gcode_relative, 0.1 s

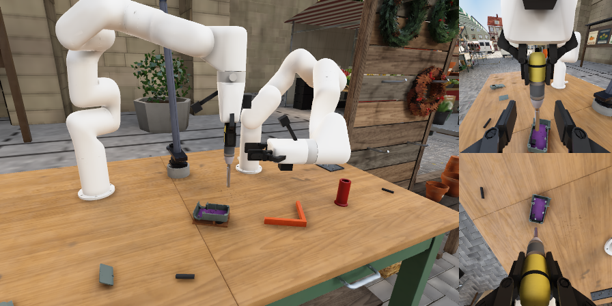R 418 60 285, 1 0 -100, -94 34 -1, 31. L 446 125 241, -34 -94 0, -94 34 -1, 57. Camera 1054 -230 480, -86 39 -33, 41 91 3

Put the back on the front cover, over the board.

T1 G91 G1 X0.0 Y0.0 Z0.0 A0.0 B0.0 C0.0 S0.0
T2 G91 G1 X0.0 Y0.0 Z0.0 A0.0 B0.0 C0.0 S53.5
